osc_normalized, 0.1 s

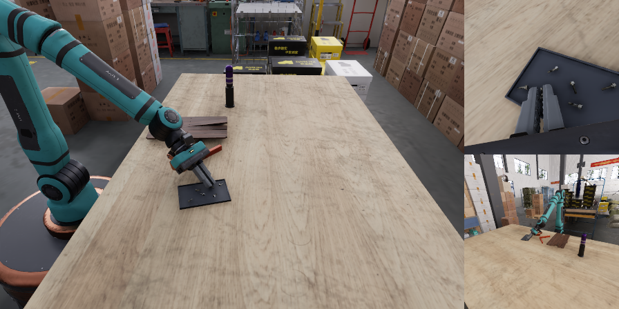R 613 -259 18, 52 -56 -64, -73 -68 -1, 6. Base. Camera 601 -898 572, 10 81 -58, 99 -14 -1

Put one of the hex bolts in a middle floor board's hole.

[0.002, 0.019, 0.083, 0.022, 0.020, -0.055, 1.00, 0.000, 0.000, 0.000]
